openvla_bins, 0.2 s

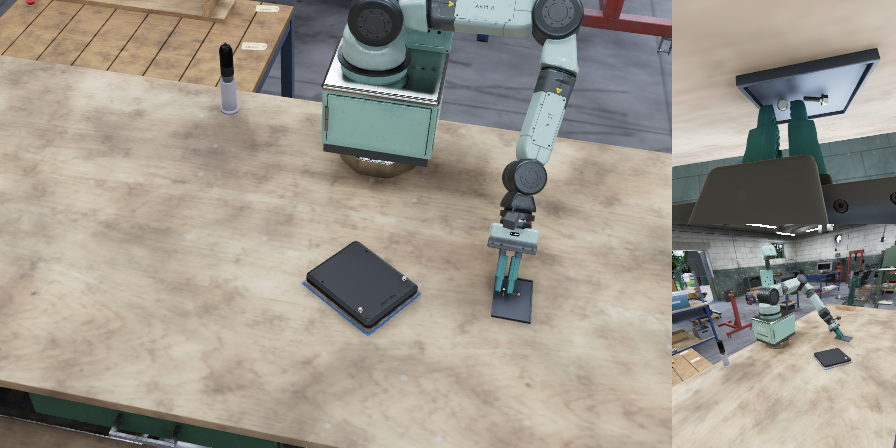R 341 126 1651, -17 98 3, 97 18 -15, 12. Camera 1249, 3 -72 -69

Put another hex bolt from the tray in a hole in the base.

128 128 128 128 128 128 34
